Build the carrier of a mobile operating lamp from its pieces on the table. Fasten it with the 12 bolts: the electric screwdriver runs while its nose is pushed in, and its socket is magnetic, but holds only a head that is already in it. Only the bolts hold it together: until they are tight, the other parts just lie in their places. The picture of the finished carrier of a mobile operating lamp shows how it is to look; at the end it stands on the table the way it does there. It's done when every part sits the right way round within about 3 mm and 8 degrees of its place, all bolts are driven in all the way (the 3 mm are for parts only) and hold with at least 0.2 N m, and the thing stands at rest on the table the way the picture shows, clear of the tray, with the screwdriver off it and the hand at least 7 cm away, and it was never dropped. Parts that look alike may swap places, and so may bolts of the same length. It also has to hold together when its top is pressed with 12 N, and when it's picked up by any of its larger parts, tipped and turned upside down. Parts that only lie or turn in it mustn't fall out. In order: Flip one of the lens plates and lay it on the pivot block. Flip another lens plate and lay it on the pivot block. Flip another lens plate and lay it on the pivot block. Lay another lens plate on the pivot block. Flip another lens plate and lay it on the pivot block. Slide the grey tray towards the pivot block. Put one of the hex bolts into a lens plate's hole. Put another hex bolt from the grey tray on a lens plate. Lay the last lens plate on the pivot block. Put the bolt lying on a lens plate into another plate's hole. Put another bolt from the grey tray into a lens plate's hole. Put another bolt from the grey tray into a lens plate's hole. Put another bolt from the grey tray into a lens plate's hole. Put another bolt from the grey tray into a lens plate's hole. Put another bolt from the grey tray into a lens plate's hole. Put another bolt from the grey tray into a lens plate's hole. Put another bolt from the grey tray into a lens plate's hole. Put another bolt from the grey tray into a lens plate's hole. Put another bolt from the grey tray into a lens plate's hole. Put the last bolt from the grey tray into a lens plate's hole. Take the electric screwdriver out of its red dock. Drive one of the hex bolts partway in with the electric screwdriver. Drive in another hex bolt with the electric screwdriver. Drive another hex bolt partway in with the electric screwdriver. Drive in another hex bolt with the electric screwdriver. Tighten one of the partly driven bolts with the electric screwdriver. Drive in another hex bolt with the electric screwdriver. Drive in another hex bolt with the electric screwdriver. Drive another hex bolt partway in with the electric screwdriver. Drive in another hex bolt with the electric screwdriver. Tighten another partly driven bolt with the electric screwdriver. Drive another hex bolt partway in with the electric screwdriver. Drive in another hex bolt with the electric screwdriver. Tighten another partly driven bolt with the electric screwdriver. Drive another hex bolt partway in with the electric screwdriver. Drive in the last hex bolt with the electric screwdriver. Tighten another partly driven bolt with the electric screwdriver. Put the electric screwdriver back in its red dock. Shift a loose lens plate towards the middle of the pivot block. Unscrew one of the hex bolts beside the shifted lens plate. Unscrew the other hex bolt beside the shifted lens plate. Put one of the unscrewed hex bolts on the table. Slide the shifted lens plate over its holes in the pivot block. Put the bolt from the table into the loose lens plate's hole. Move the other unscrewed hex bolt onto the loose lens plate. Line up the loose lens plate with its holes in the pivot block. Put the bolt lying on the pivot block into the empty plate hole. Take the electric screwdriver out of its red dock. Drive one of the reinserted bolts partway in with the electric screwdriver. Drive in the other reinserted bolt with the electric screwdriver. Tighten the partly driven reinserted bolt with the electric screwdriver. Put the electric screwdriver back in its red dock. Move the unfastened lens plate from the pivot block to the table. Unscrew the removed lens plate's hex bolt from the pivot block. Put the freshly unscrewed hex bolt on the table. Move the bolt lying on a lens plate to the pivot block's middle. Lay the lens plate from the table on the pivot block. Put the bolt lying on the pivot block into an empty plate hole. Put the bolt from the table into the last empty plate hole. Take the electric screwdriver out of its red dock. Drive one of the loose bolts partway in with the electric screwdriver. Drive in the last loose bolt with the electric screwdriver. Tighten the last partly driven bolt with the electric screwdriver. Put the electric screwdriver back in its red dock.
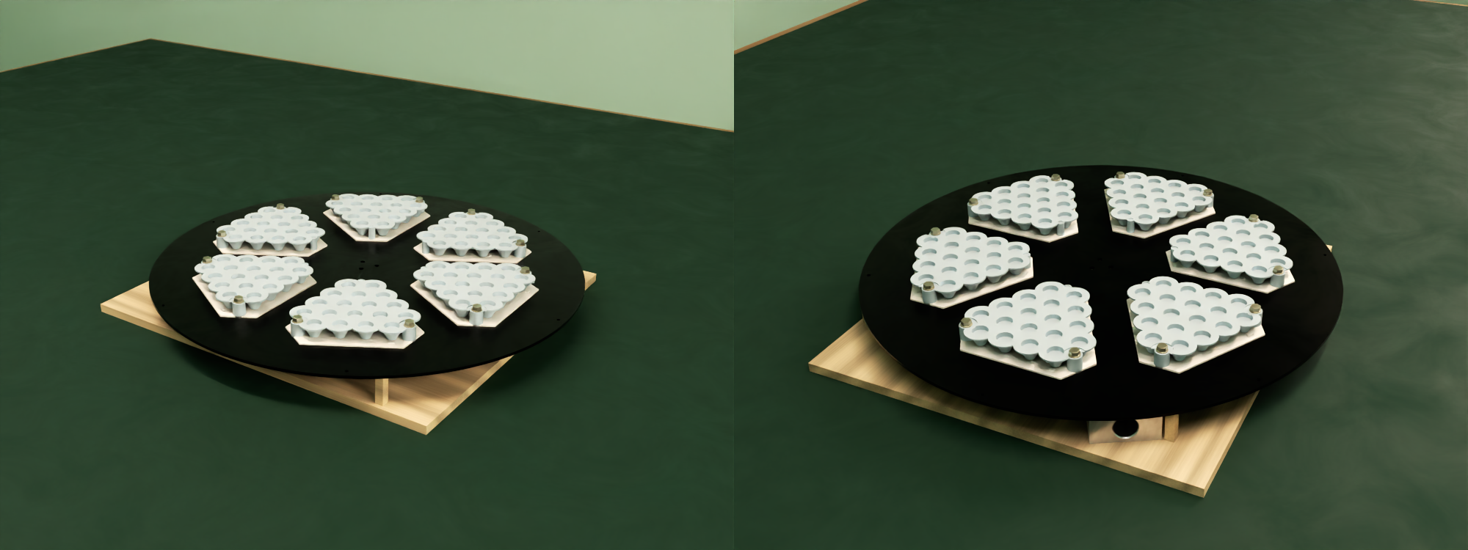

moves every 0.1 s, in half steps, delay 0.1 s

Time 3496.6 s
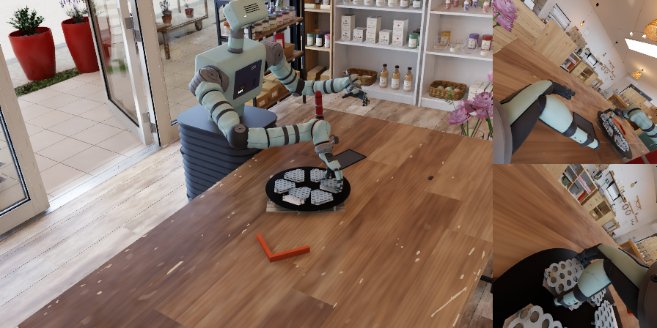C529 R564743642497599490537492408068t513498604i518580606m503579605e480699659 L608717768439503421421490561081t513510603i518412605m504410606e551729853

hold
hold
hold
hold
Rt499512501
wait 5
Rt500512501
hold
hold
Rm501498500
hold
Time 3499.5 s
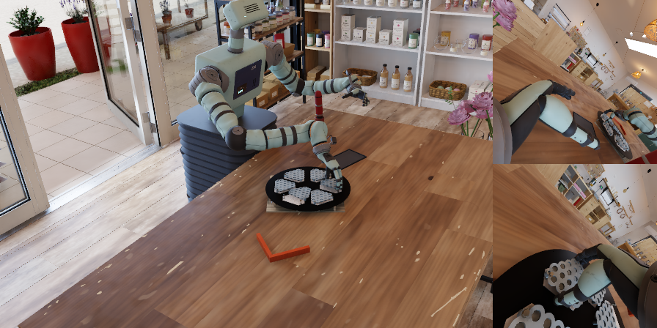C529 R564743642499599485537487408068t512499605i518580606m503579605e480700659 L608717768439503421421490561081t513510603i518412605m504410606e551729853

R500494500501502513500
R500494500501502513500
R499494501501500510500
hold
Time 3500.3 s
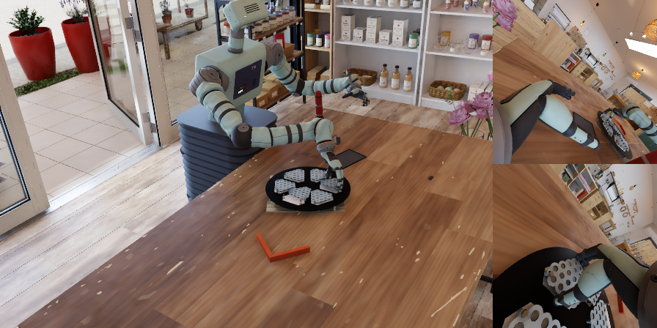C529 R564743642493599486538489408068t513499605i518580606m503579605e482700660 L608717768439503421421490561081t513510603i518412605m504410606e551729854

R497498500497498486500t501511501
R497496500497498486500
R496496501499498487500
R497498500499498487500t500511501
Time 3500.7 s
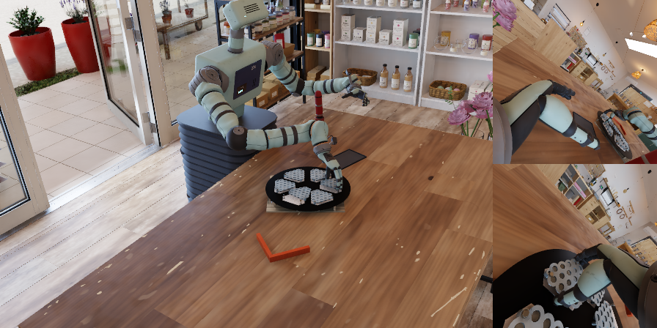C529 R564743642503599485537484408068t513499605i518580606m503579605e477701658 L608717768439503421421490561081t513510603i518412605m504410606e551729854

R499498501500498489500
hold
R499500501499500501500
R499498501500500508500e514492503
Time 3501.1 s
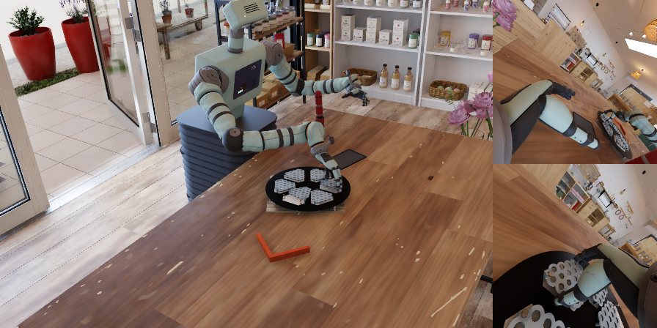C529 R564743642509598485537483409068t512499605i518580606m503579605e476701658 L607717768439503421421490561081t513510603i518412605m504410606e551729853

R500498503500500511500
R501496501498502513500
R500494500500502514500
R499494501501500513500
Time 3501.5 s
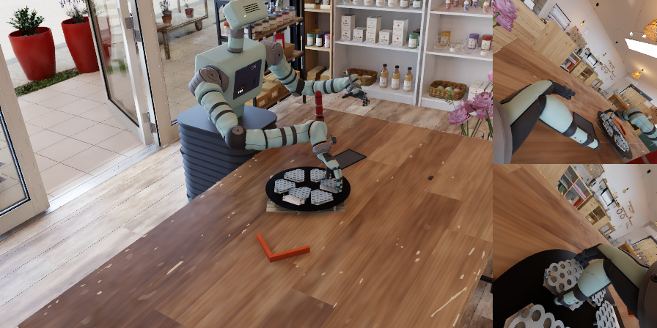C529 R564743642500599485537486408068t513499605i518580606m503579605e480700659 L608717768439503421421490561081t513510603i518412605m504410606e551729853

R501494501501500513500
R501494501501502513500
R501494501501500510500
R500494500500500506500
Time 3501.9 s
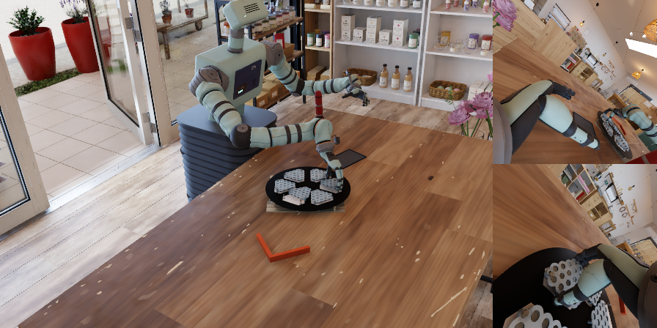C529 R564743642490599486537491408068t513499605i518580606m503579605e484699661 L608717768439503421421490561081t513510603i518412605m504410606e551729853

R499494501499500499500
R497496500499498493500
R497498500499498490500
R497498500500498489500
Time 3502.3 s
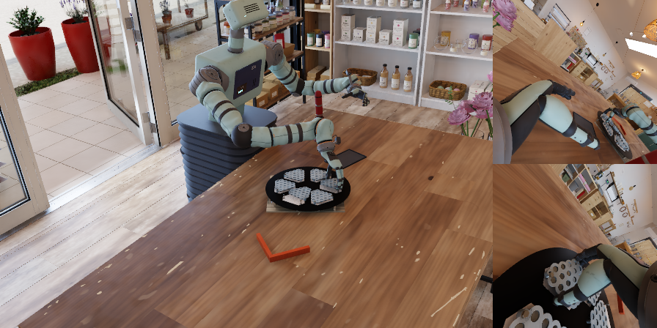C529 R564743642492599486537490408068t513499605i518580606m503579605e482699660 L608717768439503421421490561081t513510603i518412605m504410606e551729853

R497498500500498492500
R497496500499500496500
hold
hold
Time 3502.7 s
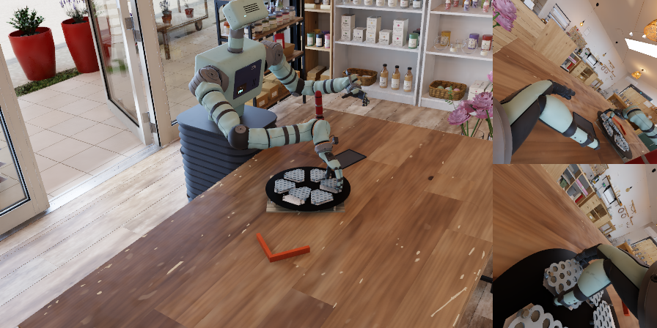C529 R564743642497599485537487408068t513499605i518580606m503579605e481700660 L608717768439503421421490561081t513510603i518412605m504410606e551729853

hold
hold
hold
hold
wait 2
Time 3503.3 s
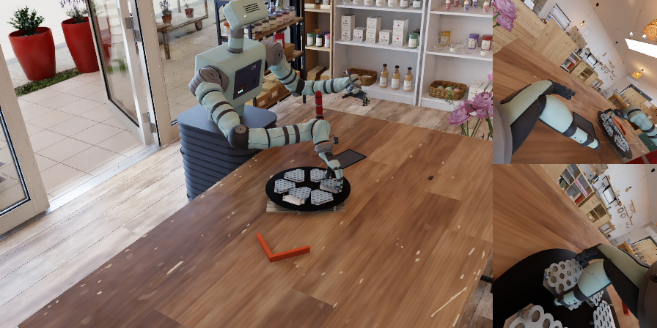C529 R564743642497599485537487408068t513499605i518580606m503579605e481700660 L608717768439503421421490561081t513510603i518412605m504410606e551729853

hold
hold
hold
hold
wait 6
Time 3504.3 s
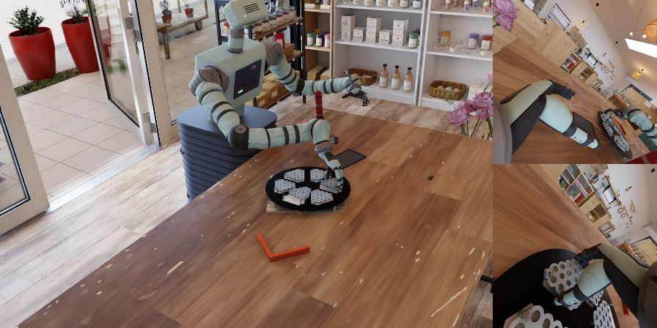C529 R564743642497599485537487408068t513499605i518580606m503579605e481700660 L608717768439503421421490561081t513510603i518412605m504410606e551729853

hold
hold
hold
hold
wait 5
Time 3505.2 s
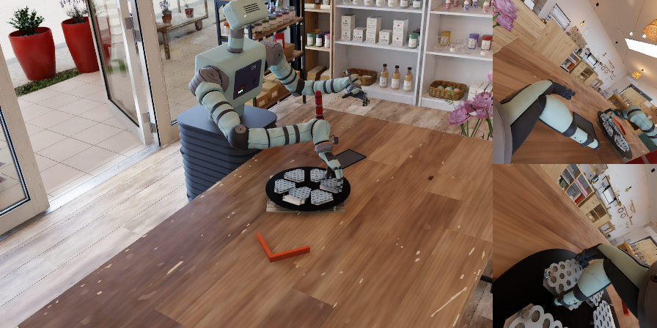C529 R564743642497599485537487408068t513499605i518580606m503579605e481700660 L608717768439503421421490561081t513510603i518412605m504410606e551729853

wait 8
Rt499511501
hold
hold
Rt500512501
hold
hold
hold
hold
hold
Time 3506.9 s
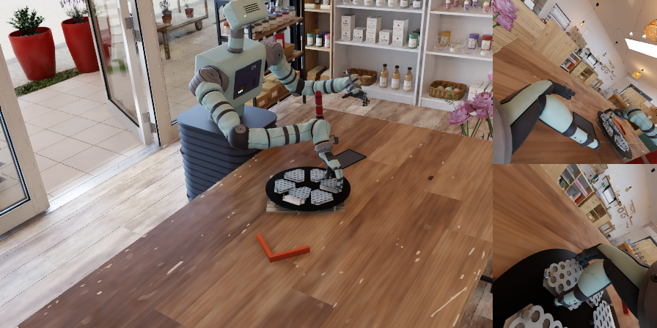C529 R564743642497599485537487408068t512499605i518580606m503579605e481700660 L608717768439503421421490561081t513510603i518412605m504410606e551729853

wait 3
Rt501512501
Ri499493501
hold
hold
Rt500508501i500495501m500498500
R497496500t500502500i500499500m500499500
Rt500499500i500501500m500501500
R497496500t500499500i500501500m500502500
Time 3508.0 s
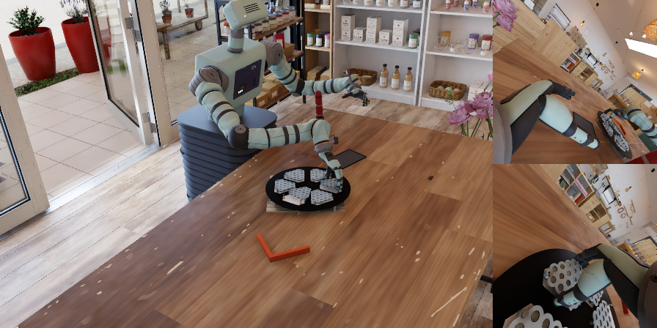C529 R564743642497599485537487408072t513496604i517582606m503580605e481700659 L608717768439503421421490561081t513510603i518412605m504410606e551729853

Rt500498500i500502500m500503500
Rt500498500i500502500m500503500
Rt500495499i500505499m500507500
R499492501
R497486503
R499482504500498500500
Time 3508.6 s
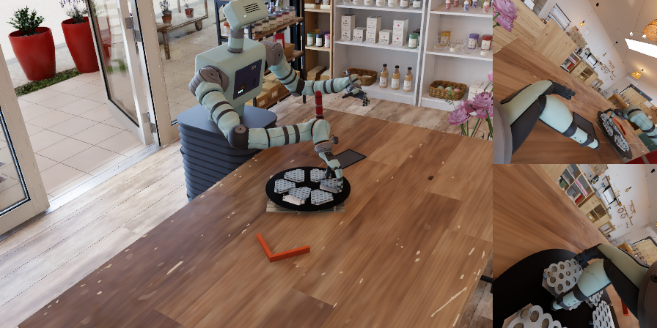C529 R564742642497599485537487408081t513492604i517586605m503587606e481699659 L608717768439503421421490561081t513510603i518412605m504410606e551729853

R499478504500496500500t500499500i500501500m500501500
R497480503500488500500t500498500i500502499m500502500
R494486503501478501500
R493494501501470501500e476484481
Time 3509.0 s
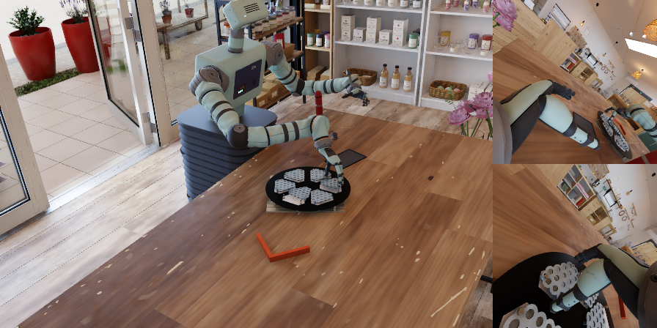C529 R564738643498599485544487411081t513490603i517587605m503589606e478698657 L608717768439503421421490561081t513510603i518412605m504410606e551729853

R494498503501466501500
R494496503501464501500
R494496503501462501500
R496498501501462501500
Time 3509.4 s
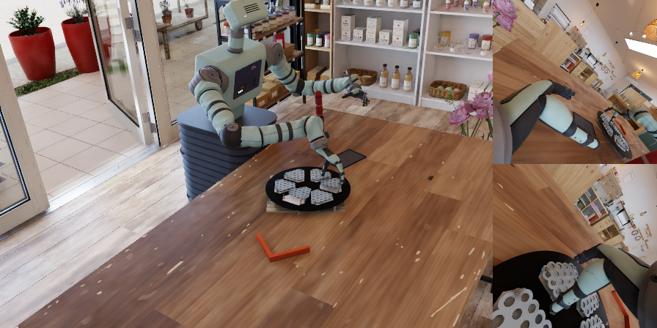C529 R563738644500599485566489426081t513490603i517585605m503589605e472695653 L608717768439503421421490561081t513510603i518412605m504410606e551729853

R496498501501464501500
R493496501503464503500
R493496501503464503500
R494498503501464501500
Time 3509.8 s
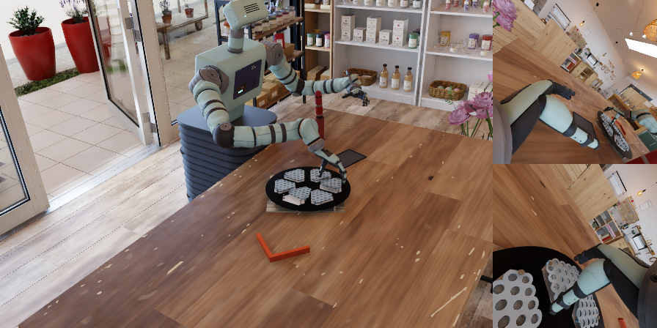C529 R562738644502599486585491447081t513490603i517585605m503589605e467693651 L608717768439503421421490561081t513510603i518412605m504410606e551729853

R494498503501462501500
R494496500501464501500
R496498501501466501500
R496502501501474501500
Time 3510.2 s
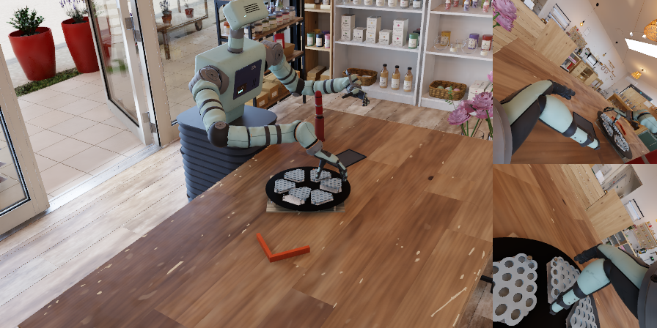C529 R560738644504599488596493473081t513490603i517585605m503589605e463691650 L608717768439503421421490561081t513510603i518412605m504410606e551729853

R497504500500482500500
R497504500
R497502503
R497500503501500501500
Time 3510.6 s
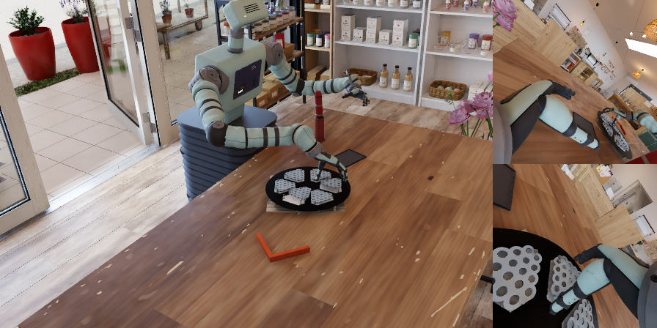C529 R560740644505599488598493484081t513490603i517585605m503589605e462691649 L608717768439503421421490561081t513510603i518412605m504410606e551729853

hold
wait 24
Rt500501500m501499500
R497500500
R497502497
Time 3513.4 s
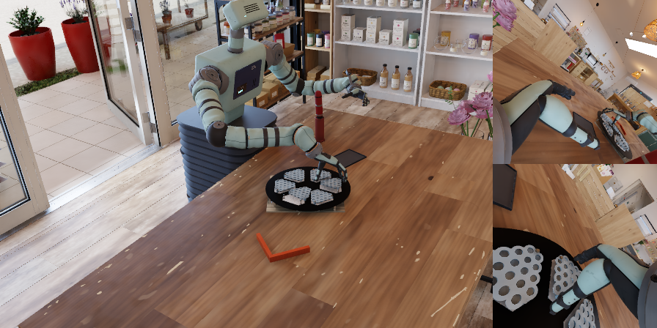C529 R560740644504599489598494484081t513490603i517585605m503589605e463691650 L608717768439503421421490561081t513510603i518412605m504410606e551729853

R497504497499500499500
R497504497
R499504499
R499506499
